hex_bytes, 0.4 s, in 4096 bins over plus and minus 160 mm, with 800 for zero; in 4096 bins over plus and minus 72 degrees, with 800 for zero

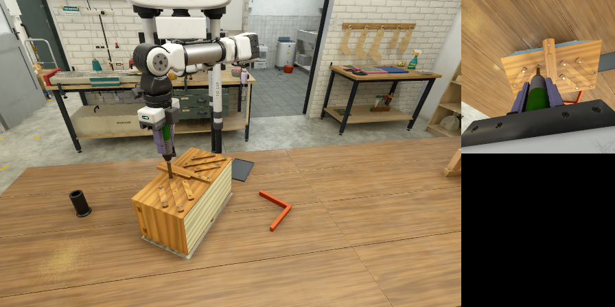R -174 328 551, 0 100 0, 36 0 93, 31. Base. Camera 1380, 1 54 84, 100 -2 0

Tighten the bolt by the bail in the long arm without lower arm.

7FA7FD7FC800800800FFE800800800
